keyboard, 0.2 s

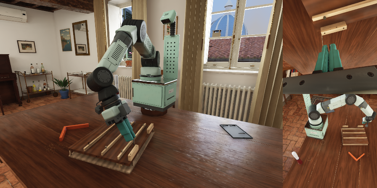R -43 277 484, 44 88 -14, 40 -5 92, 7. Camera 406, 0 24 97, 100 1 0

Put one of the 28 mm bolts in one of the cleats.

> a9 f13 s1 k1 q2 j1
